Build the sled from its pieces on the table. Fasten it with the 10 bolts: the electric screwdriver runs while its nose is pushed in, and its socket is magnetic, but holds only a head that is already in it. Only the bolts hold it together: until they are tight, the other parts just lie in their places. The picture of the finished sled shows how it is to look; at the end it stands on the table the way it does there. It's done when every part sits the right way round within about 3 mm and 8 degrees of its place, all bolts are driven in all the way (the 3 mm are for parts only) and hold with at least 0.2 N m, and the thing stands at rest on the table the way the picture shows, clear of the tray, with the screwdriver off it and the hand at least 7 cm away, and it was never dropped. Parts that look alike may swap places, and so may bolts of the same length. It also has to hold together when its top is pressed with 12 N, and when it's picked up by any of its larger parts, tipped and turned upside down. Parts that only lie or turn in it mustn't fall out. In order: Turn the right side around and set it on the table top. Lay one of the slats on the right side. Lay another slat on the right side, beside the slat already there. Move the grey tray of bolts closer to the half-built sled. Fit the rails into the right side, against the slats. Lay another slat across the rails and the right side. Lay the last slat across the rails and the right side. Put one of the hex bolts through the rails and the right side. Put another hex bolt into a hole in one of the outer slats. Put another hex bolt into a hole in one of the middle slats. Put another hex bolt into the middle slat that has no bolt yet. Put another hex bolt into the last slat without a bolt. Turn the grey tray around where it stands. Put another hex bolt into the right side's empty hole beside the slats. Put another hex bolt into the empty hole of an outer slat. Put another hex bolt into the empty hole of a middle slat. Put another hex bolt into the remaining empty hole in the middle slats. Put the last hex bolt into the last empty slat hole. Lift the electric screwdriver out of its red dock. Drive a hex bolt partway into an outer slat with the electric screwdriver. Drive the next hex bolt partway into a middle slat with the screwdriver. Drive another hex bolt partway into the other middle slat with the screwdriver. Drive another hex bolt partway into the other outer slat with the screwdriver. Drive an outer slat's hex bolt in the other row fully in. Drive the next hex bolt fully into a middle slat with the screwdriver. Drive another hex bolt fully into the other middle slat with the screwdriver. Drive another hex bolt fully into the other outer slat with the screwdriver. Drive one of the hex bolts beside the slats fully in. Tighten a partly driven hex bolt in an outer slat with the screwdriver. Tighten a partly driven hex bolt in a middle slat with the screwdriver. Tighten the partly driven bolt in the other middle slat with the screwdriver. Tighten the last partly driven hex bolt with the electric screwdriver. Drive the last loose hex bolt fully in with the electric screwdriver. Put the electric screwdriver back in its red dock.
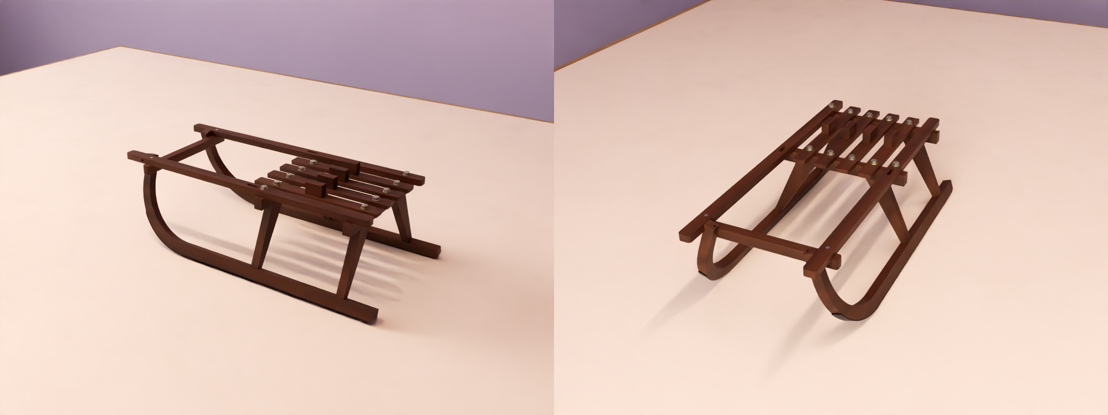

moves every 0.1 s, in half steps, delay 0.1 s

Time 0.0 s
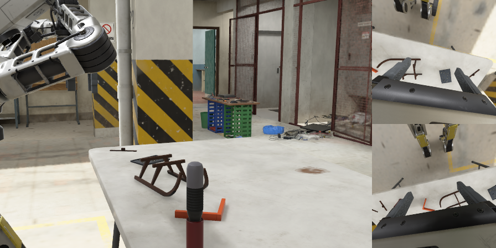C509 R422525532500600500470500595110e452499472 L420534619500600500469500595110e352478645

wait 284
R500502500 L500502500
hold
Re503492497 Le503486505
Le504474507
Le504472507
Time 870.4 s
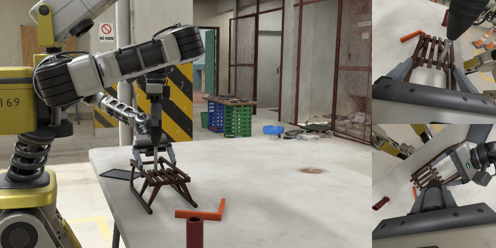C509 R481556559498600498504502600037e503496491 L482591565529552420406500466103e408537644

hold
hold
hold
hold
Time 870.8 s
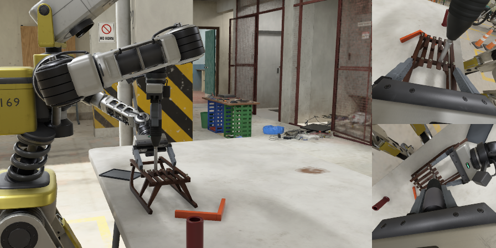C509 R481556559498600498504502600037e503496491 L482591565529552420406500466103e408537644

hold
hold
hold
hold
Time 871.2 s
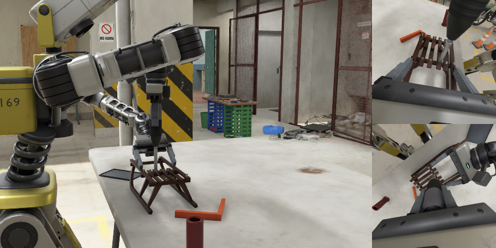C509 R481556559498600498504502600037e503496491 L482591565529552420406500466103e408537644

hold
hold
hold
R502500500
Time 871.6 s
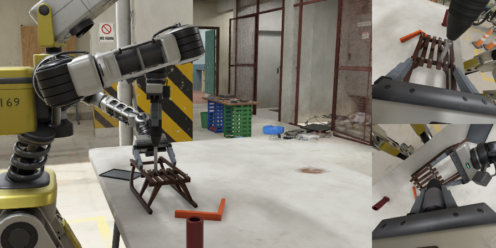C509 R481556559498600498504502600037e503496491 L482591565529552420406500466103e408537644

R502490500
R504484501
R506482499e498484493
R511480497502500499500
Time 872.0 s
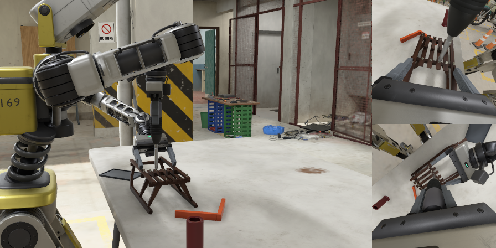C509 R481554559499600499504501600037e503495491 L482591565529552420406500466103e408537644

R516482496
R516488496502500499500
hold
hold
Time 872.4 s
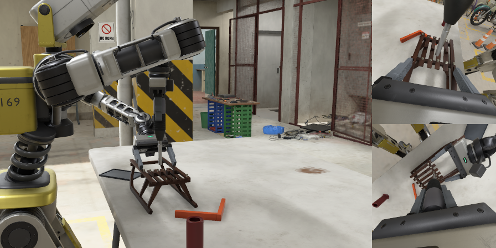C509 R484551558500600500504500600037e503493488 L482591565529552420406500466103e408537644

hold
hold
hold
hold
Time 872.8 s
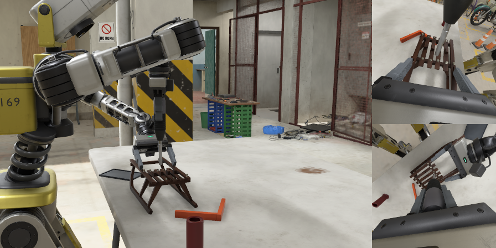C509 R484551558500600500504500600037e503493488 L482591565529552420406500466103e408537644

hold
hold
hold
hold
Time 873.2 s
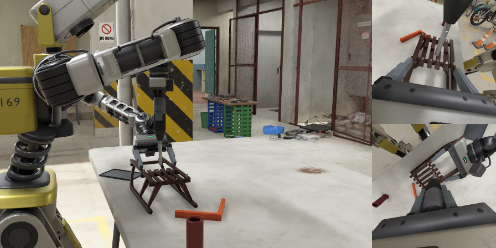C509 R484551558500600500504500600037e503493488 L482591565529552420406500466103e408537644

hold
hold
hold
hold
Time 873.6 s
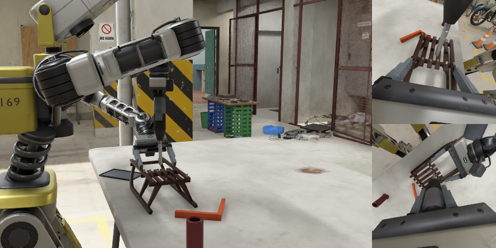C509 R484551558500600500504500600037e503493488 L482591565529552420406500466103e408537644

hold
hold
hold
hold
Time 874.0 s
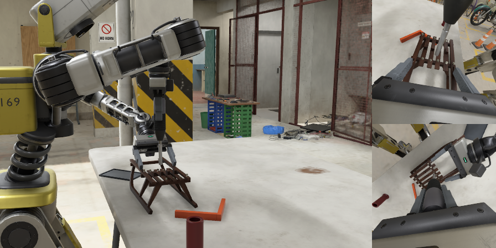C509 R484551558500600500504500600037e503493488 L482591565529552420406500466103e408537644

hold
hold
hold
hold
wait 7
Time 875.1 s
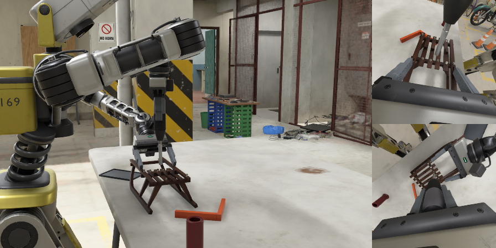C509 R484551558500600500504500600037e503493488 L482591565529552420406500466103e408537644

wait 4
R498498501
R493502502
R491506502
R491510502
R493508502
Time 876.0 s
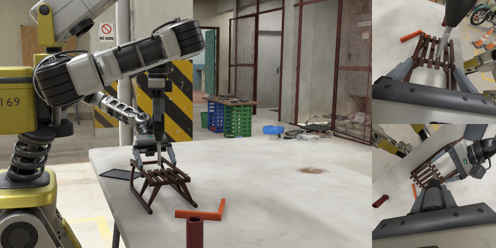C509 R482552558501600500504500600037e503493489 L482591565529552420406500466103e408537644

R498504501
hold
hold
hold
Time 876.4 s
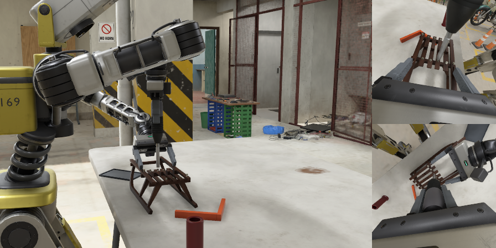C509 R482553559500600500504500600037e503494489 L482591565529552420406500466103e408537644

hold
hold
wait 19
R500502500
R500504500
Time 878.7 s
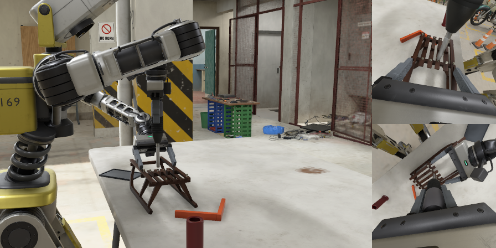C509 R482553559500600500504500600037e503494489 L482591565529552420406500466103e408537644

R502504500
R502504500
R500504500
R500502500
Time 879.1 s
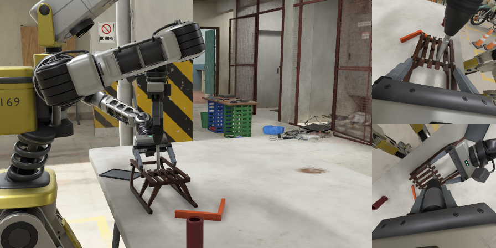C509 R482554559500600500504500600037e503494489 L482591565529552420406500466103e408537644

R500504500
hold
R502504500500500502500
hold
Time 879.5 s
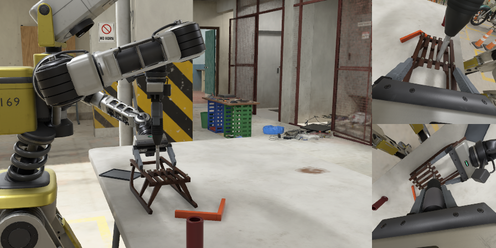C509 R482555559500600501504499600037e503495489 L482591565529552420406500466103e408537644

hold
R498500501499500504500
hold
hold
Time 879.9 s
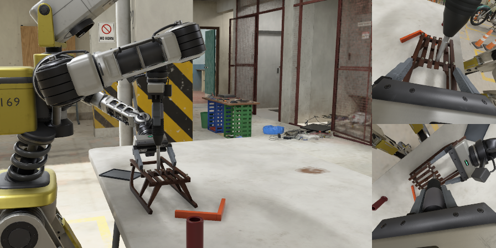C509 R482555559500600500504500600037e503495489 L482591565529552420406500466103e408537644

R498500500499500504500
hold
R498502500
R498504500499500504500
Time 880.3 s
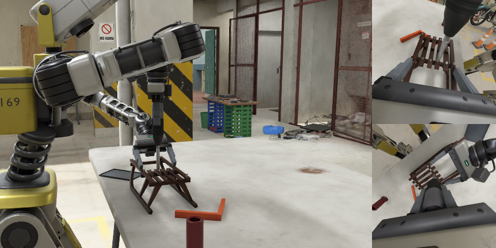C509 R482555559500600500504500600037e503495490 L482591565529552420406500466103e408537644

hold
R502500500
hold
hold
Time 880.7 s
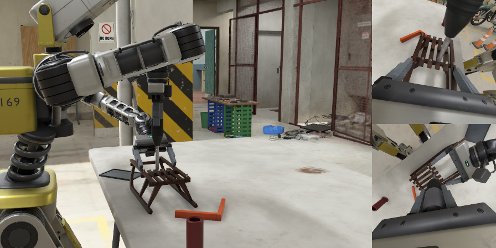C509 R482555559498600500504500600037e503495490 L482591565529552420406500466103e408537644

hold
hold
hold
hold
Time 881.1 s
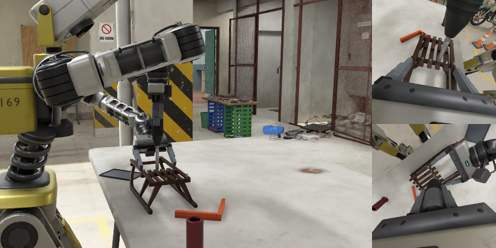C509 R482555559498600500504500600037e503495489 L482591565529552420406500466103e408537644

hold
hold
hold
hold
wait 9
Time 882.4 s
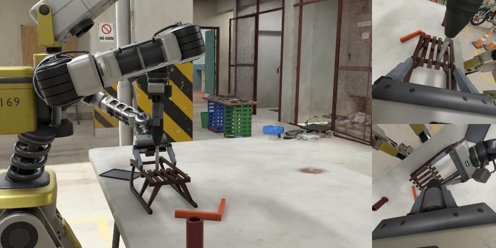C509 R482555559498600500504500600037e503495489 L482591565529552420406500466103e408537644

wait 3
R500502500
R500504500
R500506500
R500508500
R500508500
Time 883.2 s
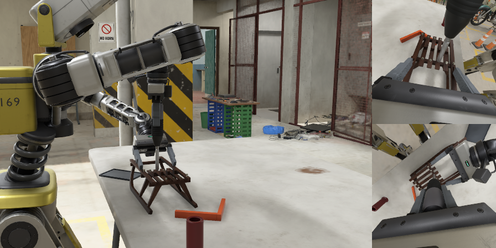C509 R482555559498600500504500600037e503495489 L482591565529552420406500466103e408537644

R500510500
hold
hold
hold
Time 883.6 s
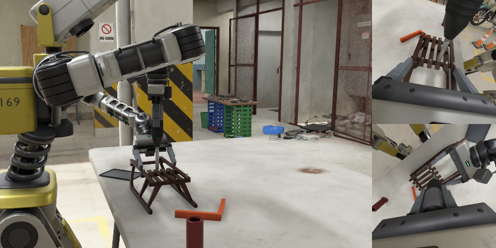C509 R482556559498600500504500600037e503496489 L482591565529552420406500466103e408537644

hold
hold
hold
hold
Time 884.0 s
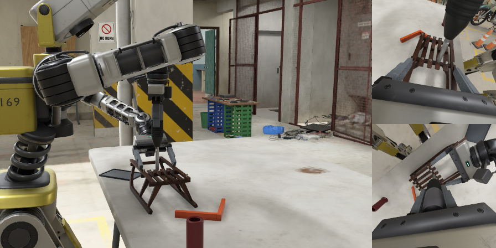C509 R482556559498600500504500600037e504496489 L482591565529552420406500466103e408537644

hold
hold
hold
hold
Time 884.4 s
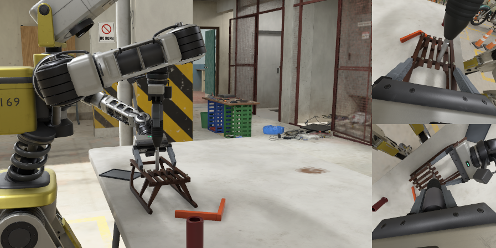C509 R482556559498600500504500600037e504496489 L482591565529552420406500466103e408537644

hold
hold
hold
hold
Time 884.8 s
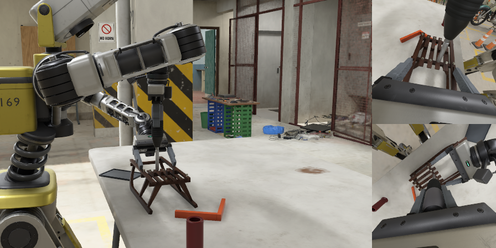C509 R482556559498600500504500600037e504496489 L482591565529552420406500466103e408537644

hold
hold
hold
hold
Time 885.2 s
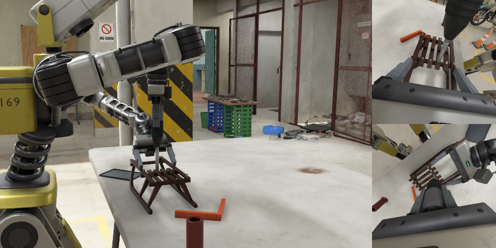C509 R482556559498600500504500600037e504496489 L482591565529552420406500466103e408537644

hold
hold
hold
hold
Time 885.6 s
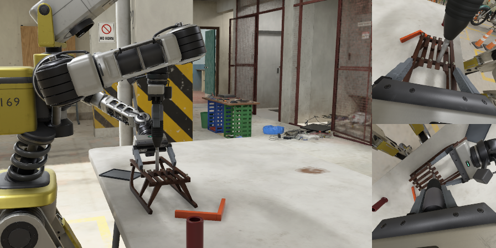C509 R482556559498600500504500600037e504496489 L482591565529552420406500466103e408537644

hold
hold
R502506500
R502508500
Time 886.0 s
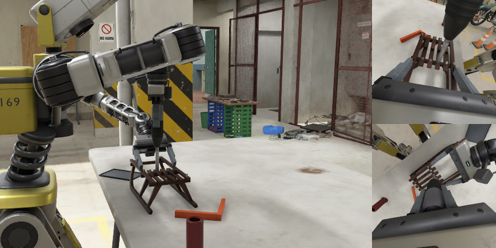C509 R482556559498600500504500600037e504496489 L482591565529552420406500466103e408537644

R500510500
R500508500
hold
hold
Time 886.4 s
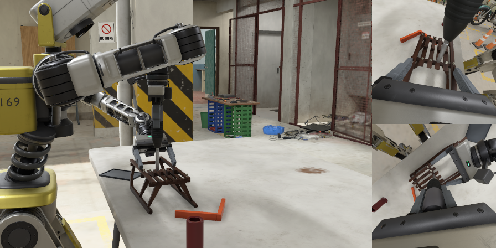C509 R482557559498600500504500600037e504496489 L482591565529552420406500466103e408537644

hold
hold
hold
R500508500
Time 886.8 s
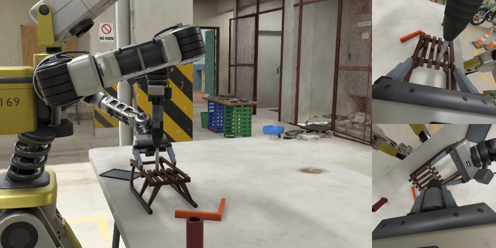C509 R482557559498600500504500600037e504496489 L482591565529552420406500466103e408537644

hold
hold
hold
hold
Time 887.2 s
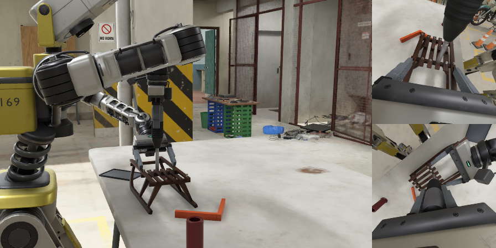C509 R482557559498600500504500600037e504496489 L482591565529552420406500466103e408537644

hold
hold
hold
R502508500
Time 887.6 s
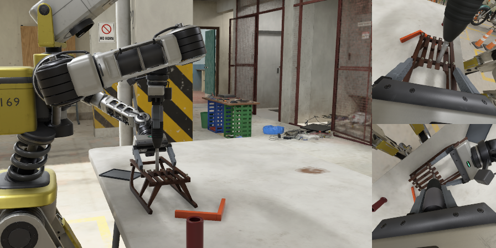C509 R482557559498600500504500600037e504496489 L482591565529552420406500466103e408537644

hold
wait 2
R500508500
hold
hold
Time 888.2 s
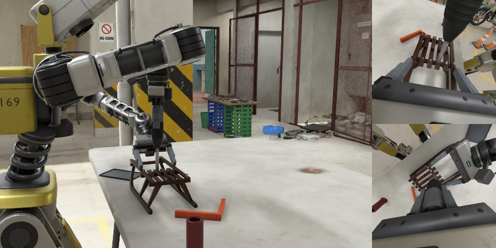C509 R482557559498600500504500600037e504496490 L482591565529552420406500466103e408537644

hold
hold
hold
hold
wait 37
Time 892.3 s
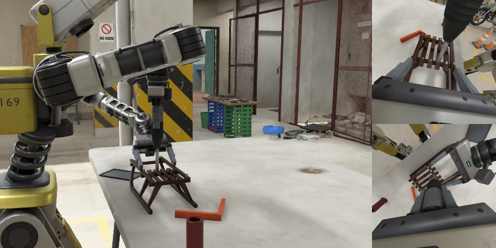C509 R482557559498600500504500600037e504496490 L482591565529552420406500466103e408537644

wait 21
R502502500
R502492500
R500484500
R500480500
R498472500
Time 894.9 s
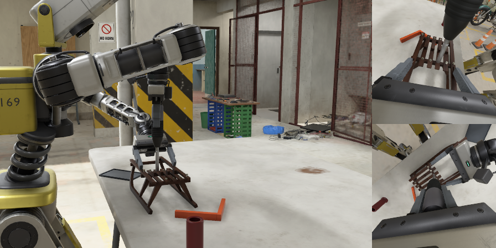C509 R482555559498600500504500600037e503495489 L482591565529552420406500466103e408537644

R494478499
R486484497500500498500
R475494494
R471502493500500498500
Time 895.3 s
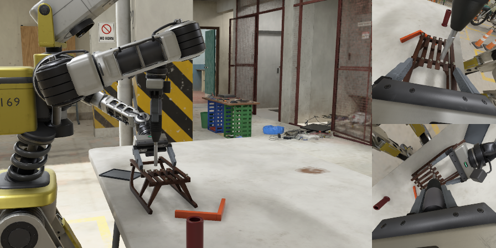C509 R480552558498600500504500600037e503493489 L482591565529552420406500466103e408537644

R479506495500500498500
R488506497
hold
hold
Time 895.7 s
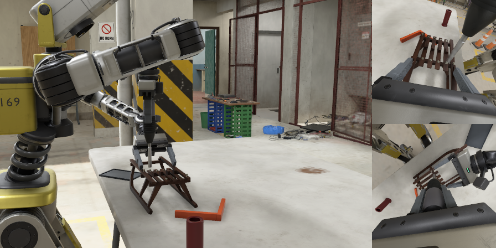C509 R475553557500600500504500600037e503493490 L482591565529552420406500466103e408537644

hold
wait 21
R500500500500500498500
R500502500
R500502502500500498500
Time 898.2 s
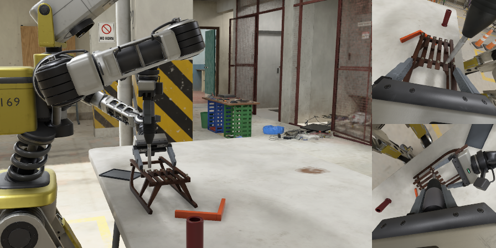C509 R475553557500600500504500600037e503493490 L482591565529552420406500466103e408537644

R501502502
R502502500
R500502500
R500502500
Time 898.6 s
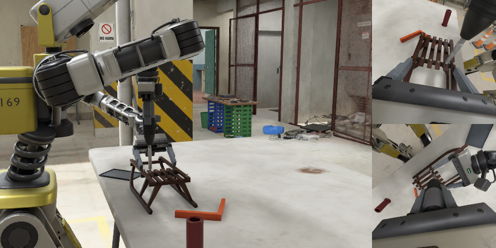C509 R475554557501600501504499600037e502493490 L482591565529552420406500466103e408537644

R500502500
R500502500
hold
hold
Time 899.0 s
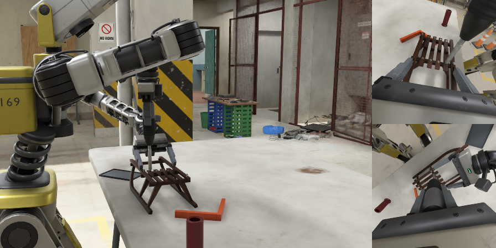C509 R475555557501600500504499600037e503493490 L482591565529552420406500466103e408537644

R502502500500500500500
hold
R500502502500500498500
R500504502
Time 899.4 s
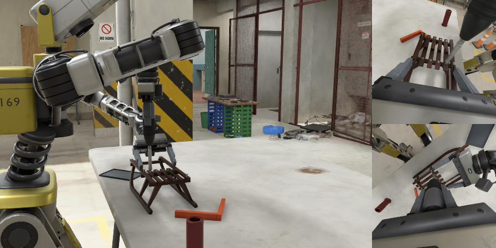C509 R475555557501600500504500600037e502493490 L482591565529552420406500466103e408537644

hold
hold
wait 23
R502504500
R502506500
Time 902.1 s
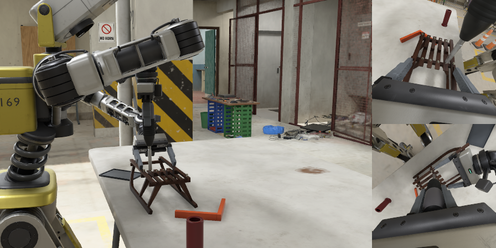C509 R475555557502600500504500600037e502493491 L482591565529552420406500466103e408537644

R503508503
R501510502
R502510500
R502510500
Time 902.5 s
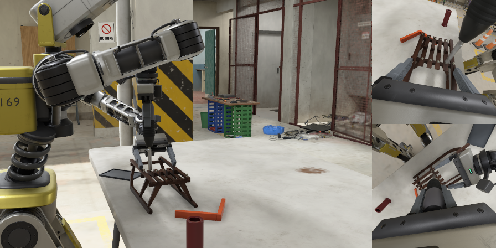C509 R475556557502600500504500600037e502494491 L482591565529552420406500466103e408537644

R504510501
hold
hold
hold
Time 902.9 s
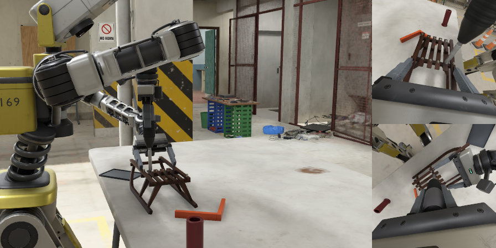C509 R475556557502600500504500600037e503494490 L482591565529552420406500466103e408537644

hold
hold
hold
hold
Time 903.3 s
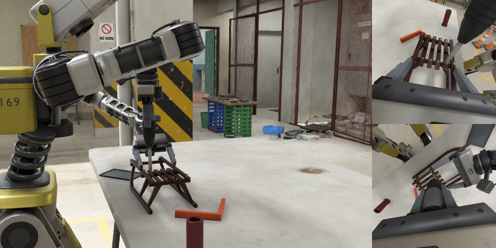C509 R475556557502600500504500600037e503494490 L482591565529552420406500466103e408537644

hold
hold
hold
hold
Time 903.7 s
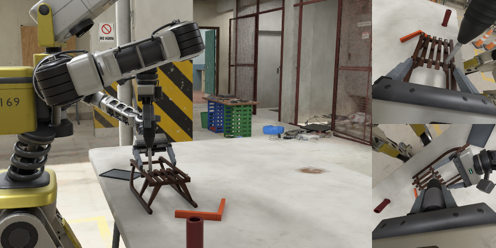C509 R475556557502600500504500600037e503494490 L482591565529552420406500466103e408537644

hold
hold
hold
hold
